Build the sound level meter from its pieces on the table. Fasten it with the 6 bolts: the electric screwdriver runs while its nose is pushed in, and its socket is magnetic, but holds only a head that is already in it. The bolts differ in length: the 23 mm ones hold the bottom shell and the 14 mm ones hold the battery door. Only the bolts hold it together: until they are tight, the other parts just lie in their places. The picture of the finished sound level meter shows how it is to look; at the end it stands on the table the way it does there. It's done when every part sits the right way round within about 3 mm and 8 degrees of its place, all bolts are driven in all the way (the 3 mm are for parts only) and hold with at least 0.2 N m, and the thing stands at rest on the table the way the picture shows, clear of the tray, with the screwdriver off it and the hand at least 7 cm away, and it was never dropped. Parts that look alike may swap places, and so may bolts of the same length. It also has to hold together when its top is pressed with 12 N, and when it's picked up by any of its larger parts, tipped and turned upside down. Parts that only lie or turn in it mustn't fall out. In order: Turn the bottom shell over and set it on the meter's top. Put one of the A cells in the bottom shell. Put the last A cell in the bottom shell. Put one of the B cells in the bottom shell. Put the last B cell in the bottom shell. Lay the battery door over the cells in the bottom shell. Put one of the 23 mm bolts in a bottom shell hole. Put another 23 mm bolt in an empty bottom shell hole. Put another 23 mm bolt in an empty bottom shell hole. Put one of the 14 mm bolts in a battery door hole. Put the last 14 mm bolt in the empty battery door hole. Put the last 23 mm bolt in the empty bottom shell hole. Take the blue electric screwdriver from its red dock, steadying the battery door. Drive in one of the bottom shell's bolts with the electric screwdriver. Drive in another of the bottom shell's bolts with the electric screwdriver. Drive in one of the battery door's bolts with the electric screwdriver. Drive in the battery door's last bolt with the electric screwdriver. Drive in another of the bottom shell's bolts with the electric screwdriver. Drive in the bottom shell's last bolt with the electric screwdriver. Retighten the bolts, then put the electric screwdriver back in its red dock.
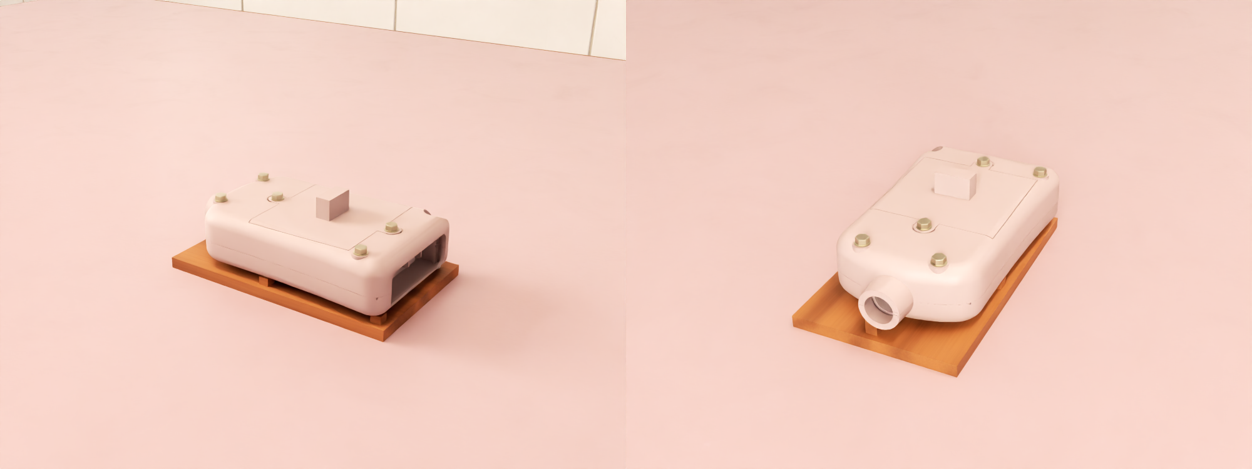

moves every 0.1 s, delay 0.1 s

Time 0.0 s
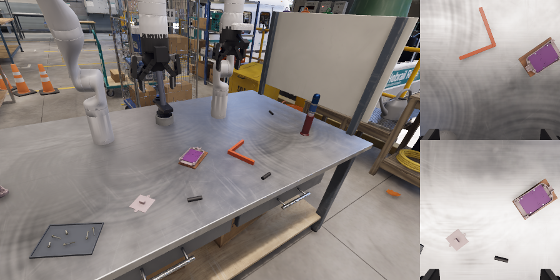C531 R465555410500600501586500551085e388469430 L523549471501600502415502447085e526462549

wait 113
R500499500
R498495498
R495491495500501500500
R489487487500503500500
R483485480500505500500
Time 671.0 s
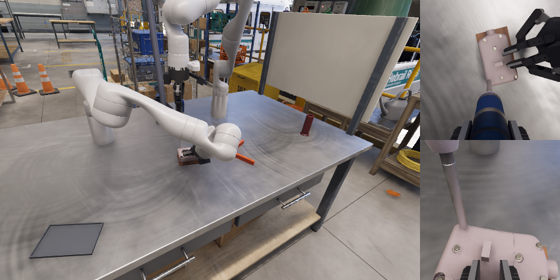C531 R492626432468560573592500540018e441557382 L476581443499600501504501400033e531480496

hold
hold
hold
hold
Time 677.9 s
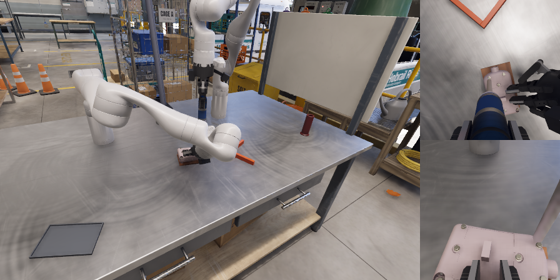C531 R492626432468560573592500540018e441557382 L498578446500600501503501400033e542475508

R498509501
hold
hold
hold
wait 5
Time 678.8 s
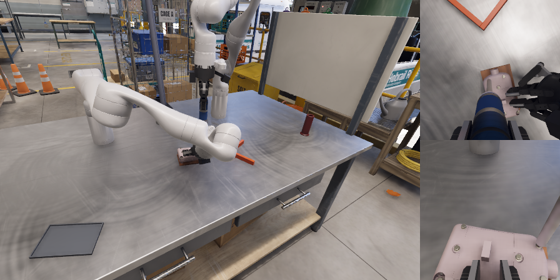C531 R492626432468560573592500540018e441556382 L499579446500600501503501400033e543475507

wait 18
L500500500
L500502500
L500504501
L500504501
L501503501
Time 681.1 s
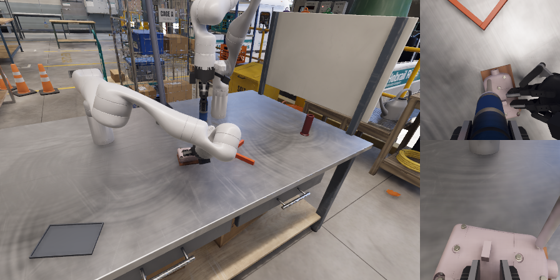C531 R492626432468560573592500540018e441556382 L499580446500600501503501400033e543475507

L501504501
L501505501
L501504500
L502504500
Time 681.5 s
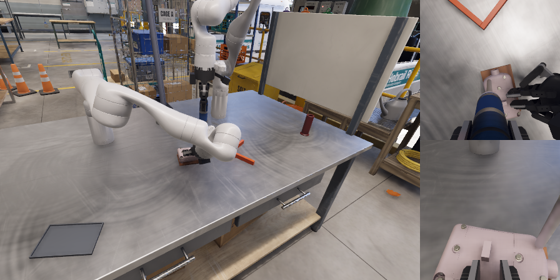C531 R492626432468560573592500540018e441556382 L499581446500600501503501400033e543475507

L502504501
hold
L500502501
L499502501
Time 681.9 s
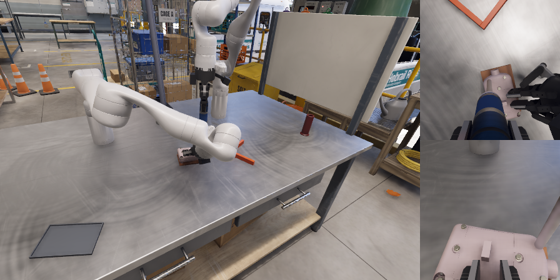C531 R492626432468560573592500540018e441556382 L499581446499600501504501400033e543475507

L499502500
hold
L502502499
hold
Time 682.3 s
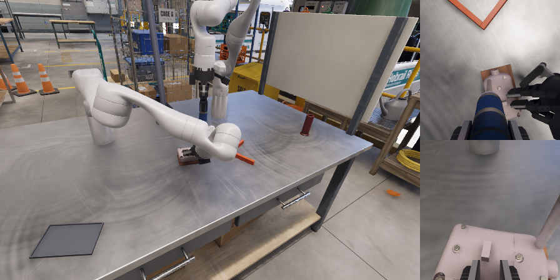C531 R492626432468560573592500540018e441556382 L499581446500600501503501400033e543475507

L503503500
L501503501
L500503501
L500504501
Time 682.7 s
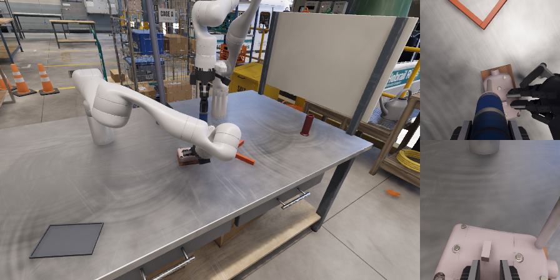C531 R492626432468560573592500540018e441556382 L499581446499600501504501400033e543475507

L501505501
L501505501
L501505501
hold
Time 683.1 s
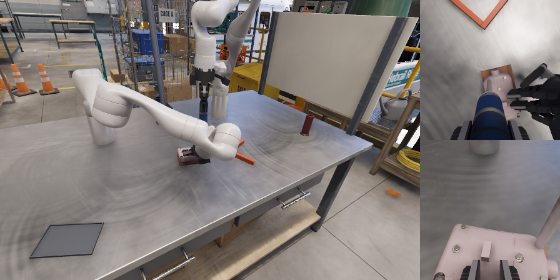C531 R492626432468560573592500540018e441556382 L499581446500600501504501400033e543475507

hold
hold
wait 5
L501502500
L500498499
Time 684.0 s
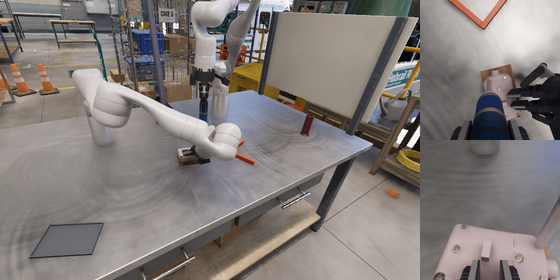C531 R492626432468560573592500540018e441556382 L499581446499600501503501400033e543475507

L500495499
L501494499
L501490498
L501487496
